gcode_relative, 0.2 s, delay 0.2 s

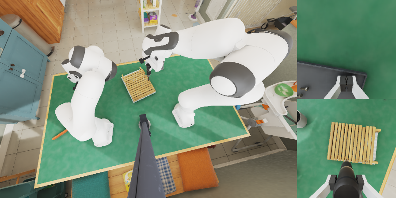R 399 -118 259, -15 37 -92, 93 37 0, 36. L 495 508 19, -17 8 -98, 42 91 0, 3. Camera -105 -11 887, 35 -7 -93, -21 -98 0

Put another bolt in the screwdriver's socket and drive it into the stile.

T1 G91 G1 X0.0 Y0.0 Z0.0 A0.0 B0.0 C0.0 S0.0
T2 G91 G1 X0.0 Y0.0 Z0.0 A0.0 B0.0 C0.0 S5.3
